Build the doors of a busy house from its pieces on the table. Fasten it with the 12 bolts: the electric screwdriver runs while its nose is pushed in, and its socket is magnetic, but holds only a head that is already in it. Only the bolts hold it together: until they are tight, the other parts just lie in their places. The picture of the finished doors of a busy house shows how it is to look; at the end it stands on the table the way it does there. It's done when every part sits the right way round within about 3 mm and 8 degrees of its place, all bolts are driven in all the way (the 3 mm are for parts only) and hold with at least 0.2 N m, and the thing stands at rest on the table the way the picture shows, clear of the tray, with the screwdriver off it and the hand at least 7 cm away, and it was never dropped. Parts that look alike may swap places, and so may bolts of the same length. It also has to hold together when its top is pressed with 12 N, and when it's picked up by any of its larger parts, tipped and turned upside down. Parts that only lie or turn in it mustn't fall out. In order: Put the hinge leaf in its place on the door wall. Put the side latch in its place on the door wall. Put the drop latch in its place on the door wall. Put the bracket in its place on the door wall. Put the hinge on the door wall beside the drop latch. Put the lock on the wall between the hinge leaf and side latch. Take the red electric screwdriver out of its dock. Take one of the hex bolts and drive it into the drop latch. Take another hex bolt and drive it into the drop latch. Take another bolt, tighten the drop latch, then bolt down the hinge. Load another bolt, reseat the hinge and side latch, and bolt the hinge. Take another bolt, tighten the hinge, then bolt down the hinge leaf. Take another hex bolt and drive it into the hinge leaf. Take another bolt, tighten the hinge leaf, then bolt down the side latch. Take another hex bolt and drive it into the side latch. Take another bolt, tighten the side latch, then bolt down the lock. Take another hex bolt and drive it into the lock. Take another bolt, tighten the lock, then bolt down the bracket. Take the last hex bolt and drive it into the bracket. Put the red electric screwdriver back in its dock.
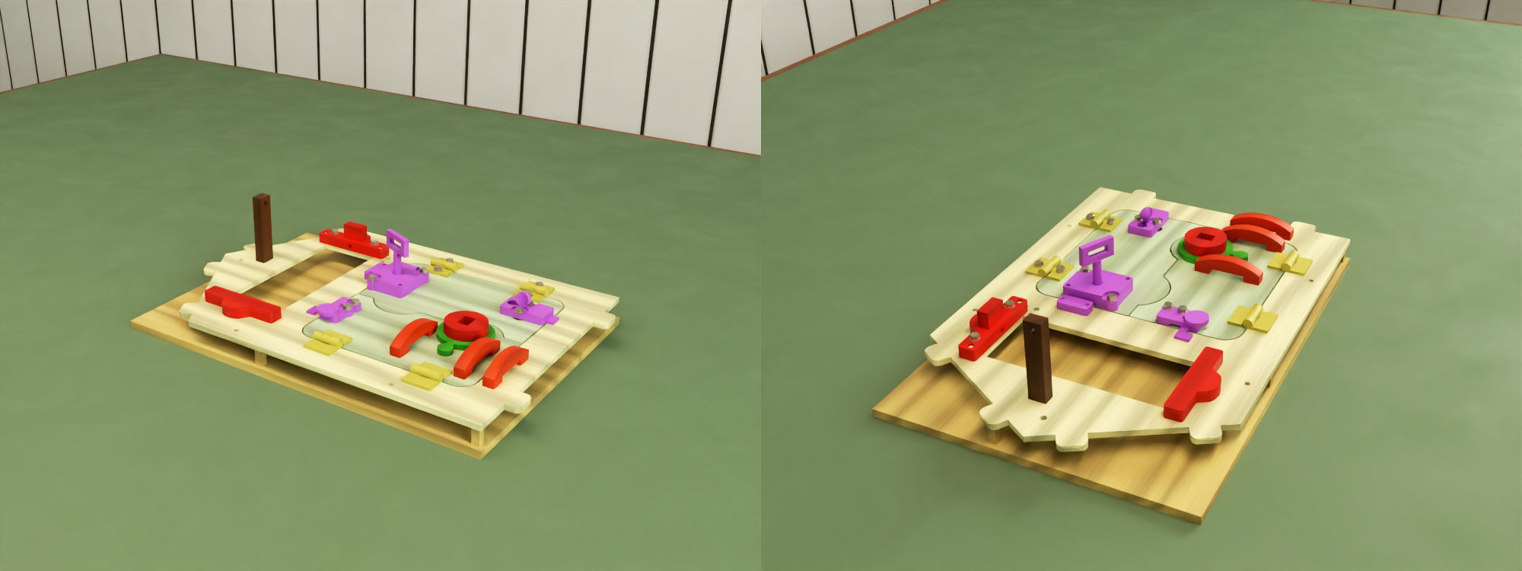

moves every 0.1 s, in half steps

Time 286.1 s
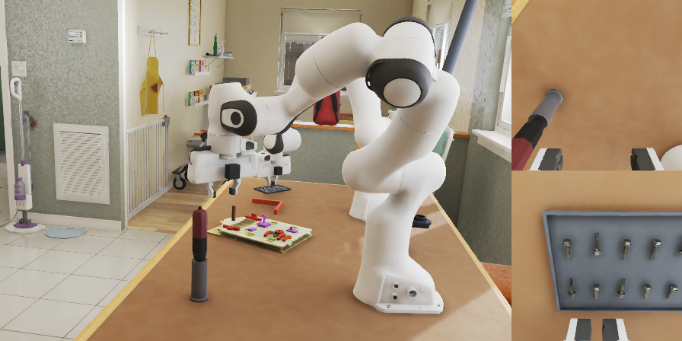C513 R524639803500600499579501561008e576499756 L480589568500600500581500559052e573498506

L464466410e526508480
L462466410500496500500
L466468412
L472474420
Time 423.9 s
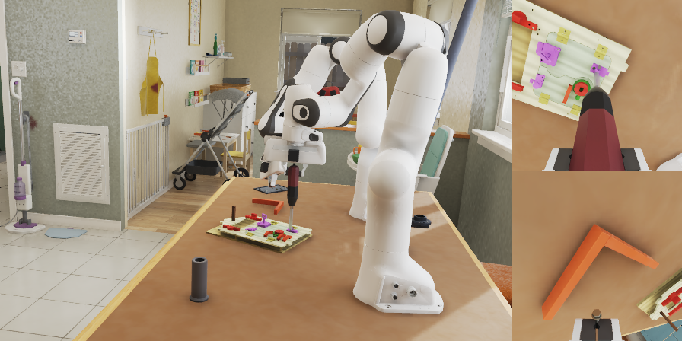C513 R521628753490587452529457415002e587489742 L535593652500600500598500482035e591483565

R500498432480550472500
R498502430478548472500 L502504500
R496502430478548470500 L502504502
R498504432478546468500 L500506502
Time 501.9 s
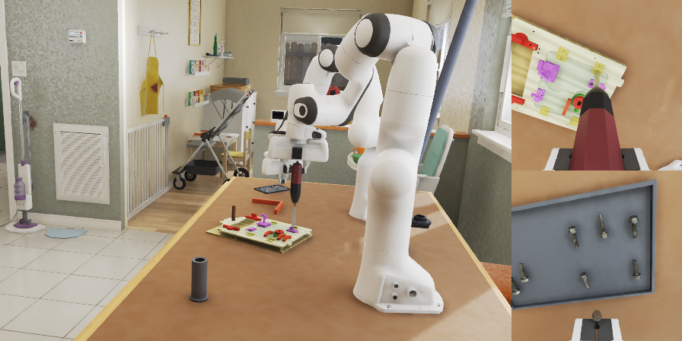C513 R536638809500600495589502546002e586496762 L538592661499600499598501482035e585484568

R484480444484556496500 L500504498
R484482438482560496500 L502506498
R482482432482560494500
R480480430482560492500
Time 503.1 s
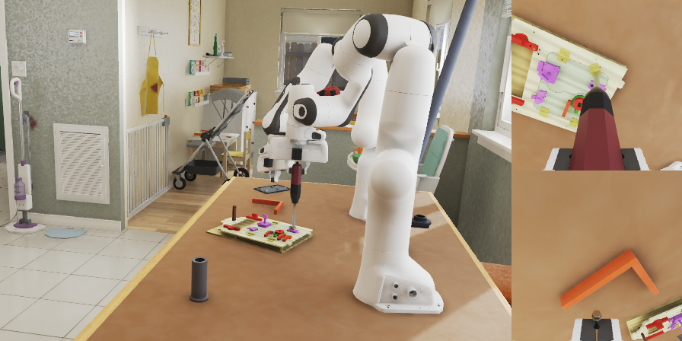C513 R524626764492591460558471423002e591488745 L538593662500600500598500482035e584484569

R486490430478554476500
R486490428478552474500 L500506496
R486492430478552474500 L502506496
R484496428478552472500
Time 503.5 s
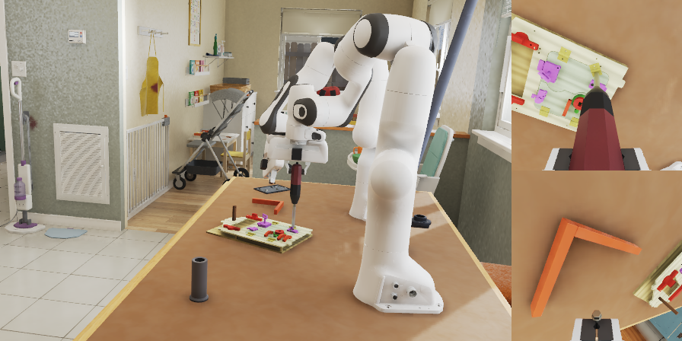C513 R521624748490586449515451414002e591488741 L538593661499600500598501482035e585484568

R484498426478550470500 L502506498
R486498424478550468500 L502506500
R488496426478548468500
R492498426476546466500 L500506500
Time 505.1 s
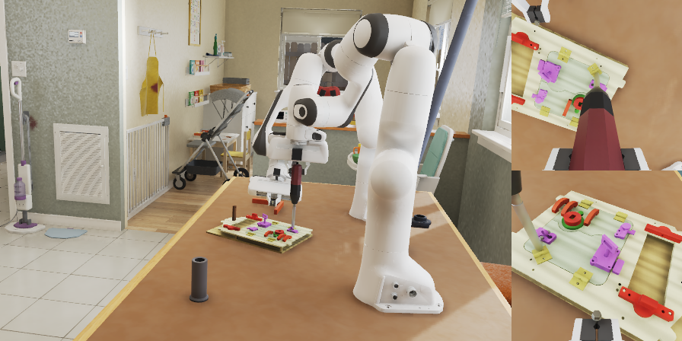C513 R521630689486553416401495513002e574495737 L538593661499600499598501482035e585484568

R504518466494506490500 L500498502
R502522472
R500520478
R498516484
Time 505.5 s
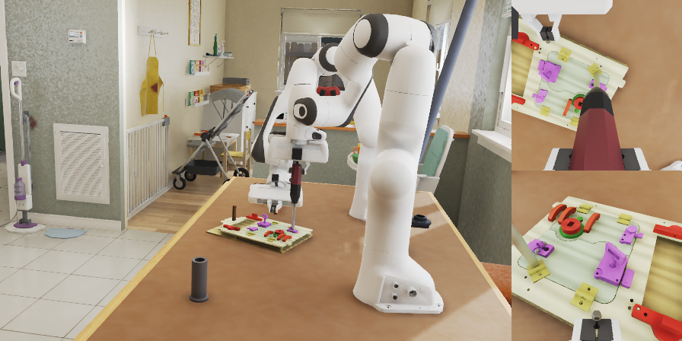C513 R522634683486551415401500516002e569499737 L538593661499600499598501482035e585484569

R498514492
R498512496
R498508498
R500508496
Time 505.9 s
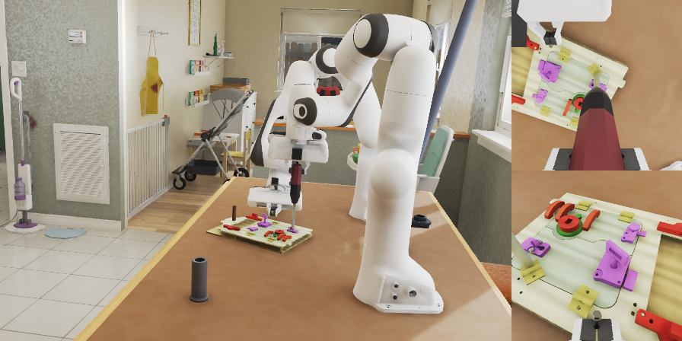C513 R521637681486551415401500516002e566501737 L538593661499600499598501482035e585484569

R500508498
R500508498
R500508500
R500508500
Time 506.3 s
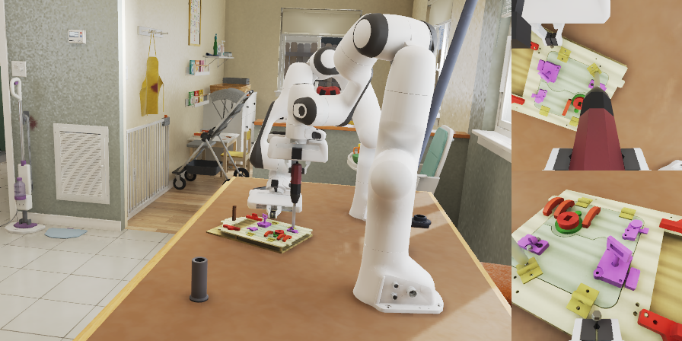C513 R521639681486551415401500516002e565502738 L538593661499600499598500482035e584484569

R500506500
R500504500
R502502500
R502502500
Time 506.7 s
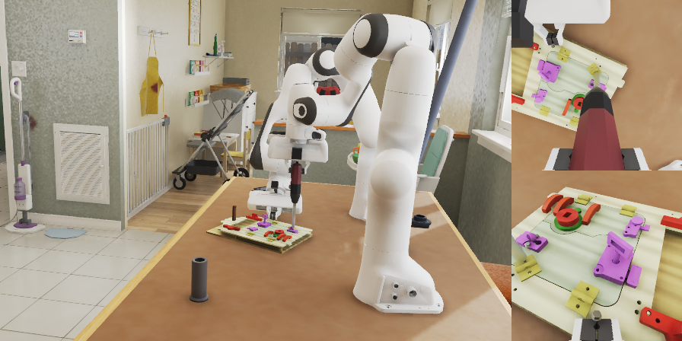C513 R521640681486551415401500516002e564503738 L538593661499600499598500482035e584484569

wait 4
R500502500
hold
R500502500
R500504500
hold
R500506500
hold
R500508500
hold
hold
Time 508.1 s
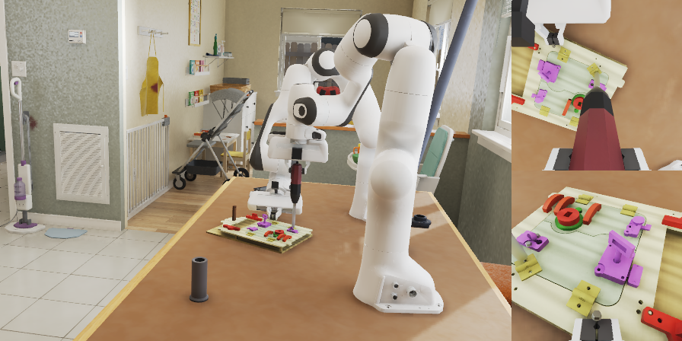C513 R521640681486550415401500516002e563504738 L538593661499600499598501482035e584484569

hold
hold
hold
hold
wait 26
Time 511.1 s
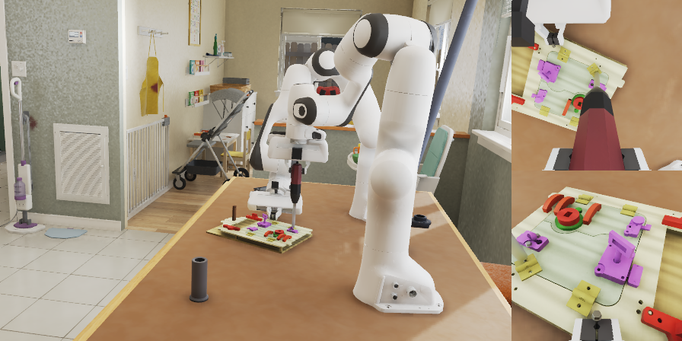C513 R521640681486550415401500516002e563504738 L538593661499600499598501482035e584484569

hold
hold
hold
hold
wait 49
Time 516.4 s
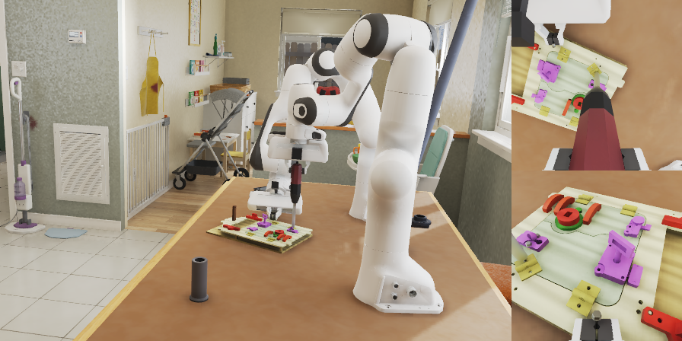C513 R521640681486550415401500516002e563504738 L538593661499600499598501482035e584484569

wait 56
L500500500
L500498500
L500496500
L500494500
L500492500
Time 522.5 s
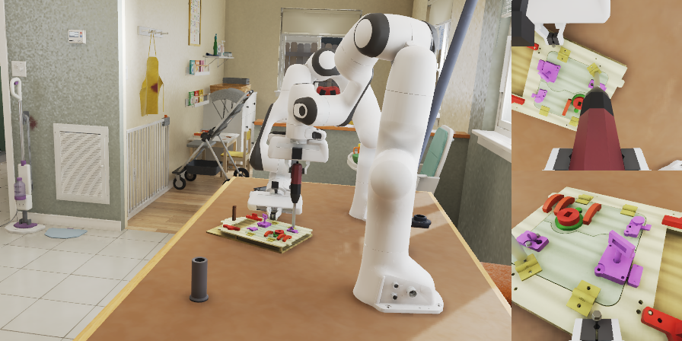C513 R521640681486550415401500516002e563504738 L538593661499600499598501482035e585484568

L498490502
L498488502
L498490500
L500492500
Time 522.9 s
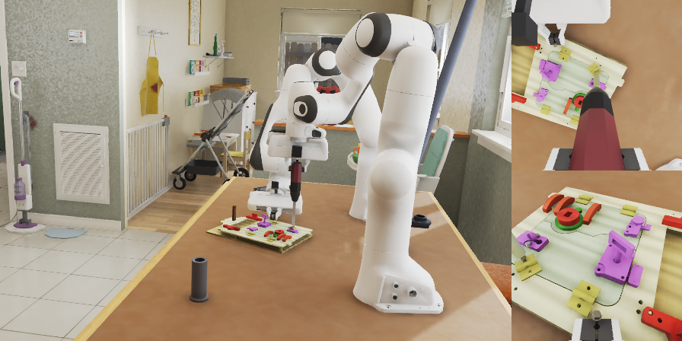C513 R521640681486550415401500516002e563504738 L538591661499600499598501482035e586484568

L500494500
L500494500
hold
hold
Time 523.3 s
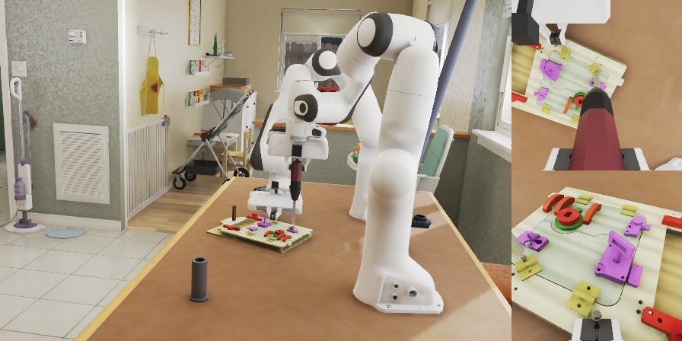C513 R521640681486550415401500516002e563504738 L538590661499600499598501482035e587484568

hold
hold
hold
hold
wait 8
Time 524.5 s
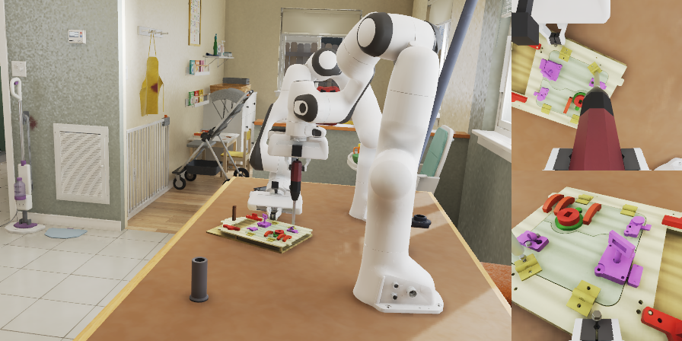C513 R521640681486550415401500516002e563504738 L538590661499600499598501482035e587484568

hold
hold
hold
hold
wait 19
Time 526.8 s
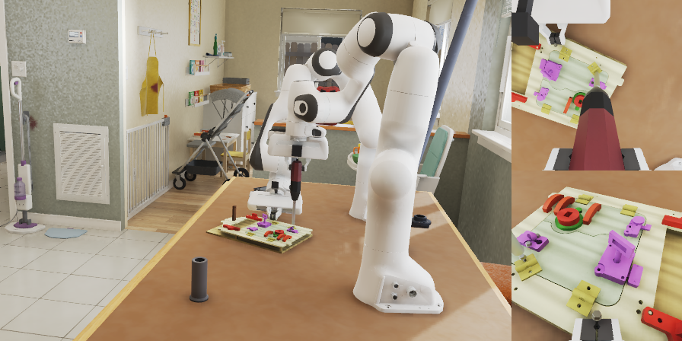C513 R521640681486550415401500516002e563504738 L538590661499600499598501482035e587484568

hold
hold
hold
hold
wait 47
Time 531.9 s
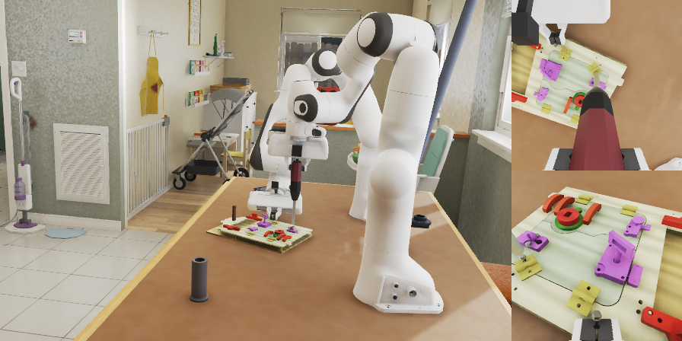C513 R521640681486550415401500516002e563504738 L538590661499600499598501482035e587484568

hold
hold
hold
hold
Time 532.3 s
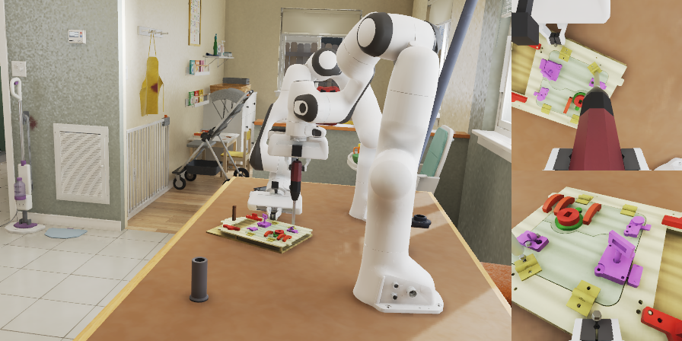C513 R521640681486550415401500516002e563504738 L538590661499600499598501482035e587484568

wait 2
R498502502 L500486500
R498494502 L500468500
R500484508 L486454512
R504474512 L466448526
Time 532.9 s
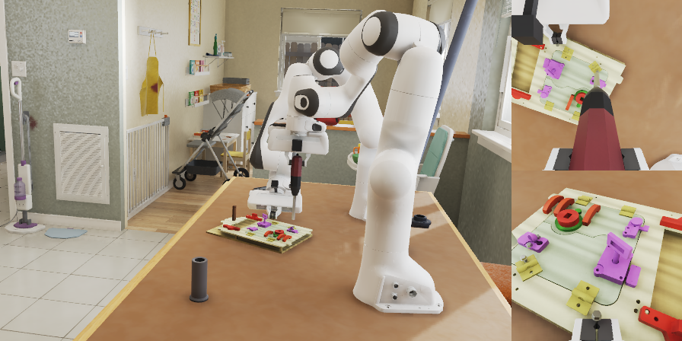C513 R521638682486551415401500516002e565502738 L537585662499600500598501481035e589484567

R498464522 L448450540
R486454528498498500500 L440452552
R466450536486488498500 L434452558
R450452542472474498500 L432450560
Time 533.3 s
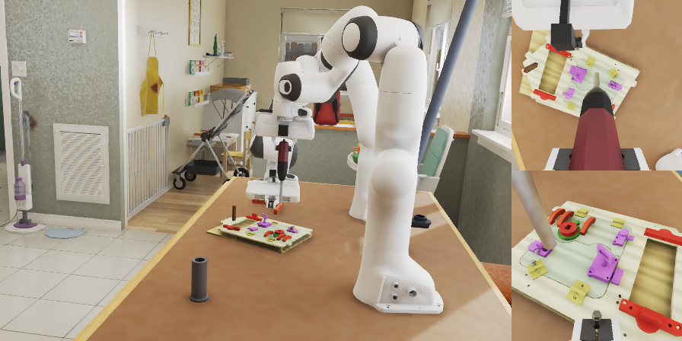C513 R519630686487550414401500515002e572497738 L527576671499600499598500482035e575485571

R444458546466468498500 L430452560
R446464546468472498500 L430458560
R450472538470480500500 L432462558
R456478530474484500500 L438462556
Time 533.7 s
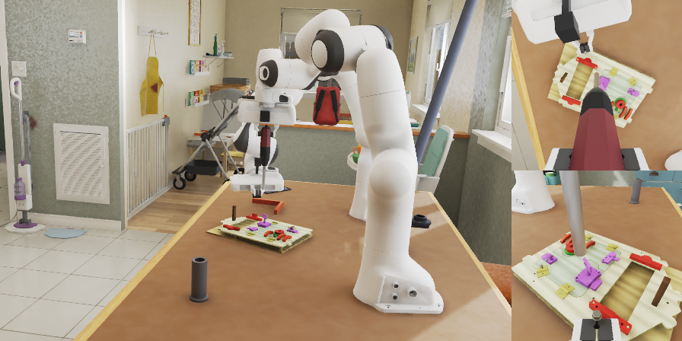C513 R507621697508528404400503492002e565505749 L510565685500600499598500482035e558492578

R464482522478488500500 L446464552
R470482520482492500500 L456472550
R476486516486494500500 L468484546
R482490512488494500500 L478492540
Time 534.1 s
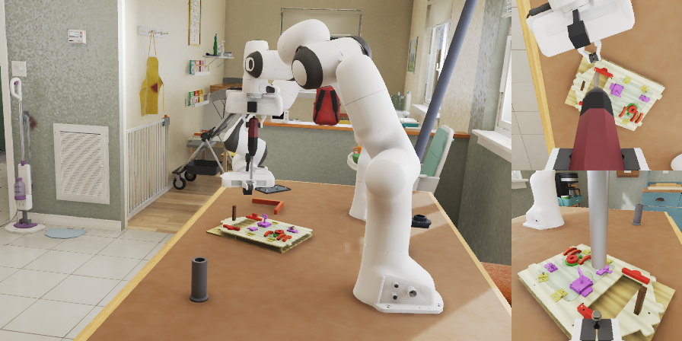C513 R500617701516515402401501484002e560511754 L500560696500600499598500482035e548501586

R486492508490496500500 L488496534
R490496506494498500500 L494496526
R494498504 L496496520
R498500502498500500500 L496496516
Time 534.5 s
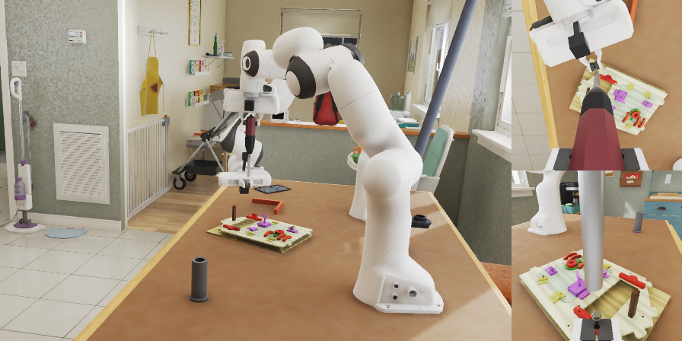C513 R498616702518510402402501482002e559514756 L498559702499600499598500482035e546506592

hold
L500498504
hold
hold
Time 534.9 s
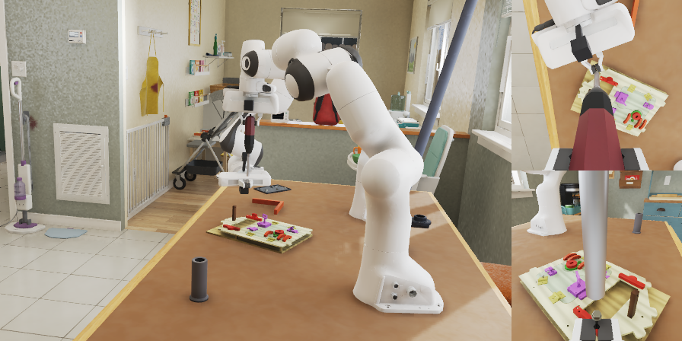C513 R498616702518510402402500482002e559514756 L497559703499600499598501482035e545507593

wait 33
L500500500
L502508498
L502514496
L500514498
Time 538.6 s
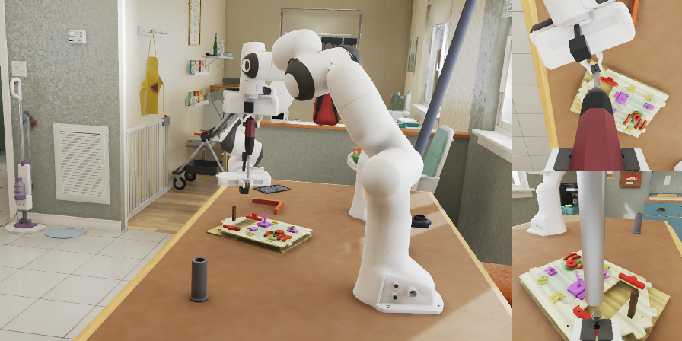C513 R498616702518510402402500482002e559514756 L498561703499600499598501482035e545507593

L500512498
R500498500 L500508498e492504496
L498504500
L500504500
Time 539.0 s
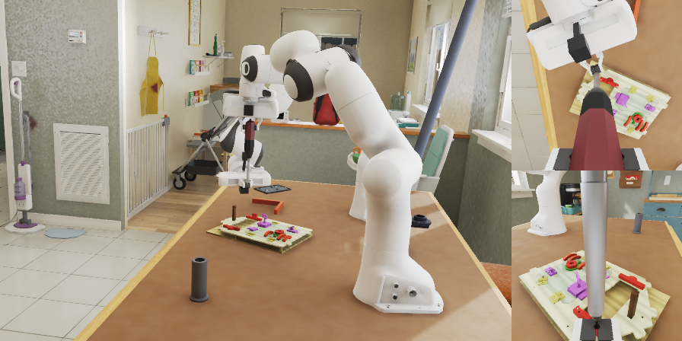C513 R498616702518510402402500482002e559514756 L497564702499600499598501482035e544507592

L500504500
L500502500
L500502500
hold
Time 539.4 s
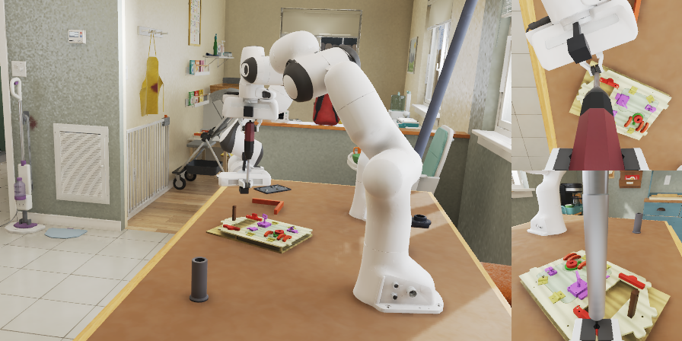C513 R498616702518510402402500482002e559514756 L497565702499600499598501482035e544507592

L500502500
L500504500
L500506500
L502506500
L502508500
L500508500
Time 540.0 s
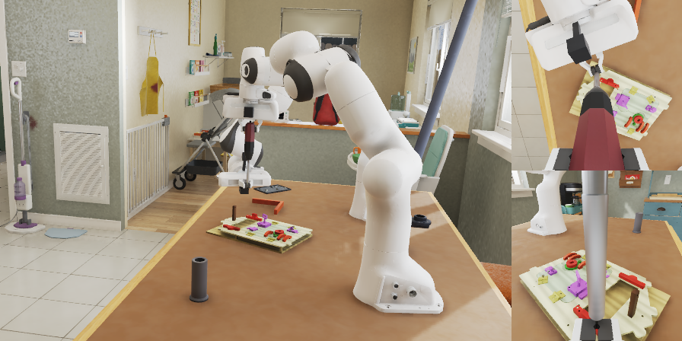C513 R498616702518510402402500482002e559514756 L498565702499600499598501482035e544507592

L500510500
L498510500
L498508500
hold
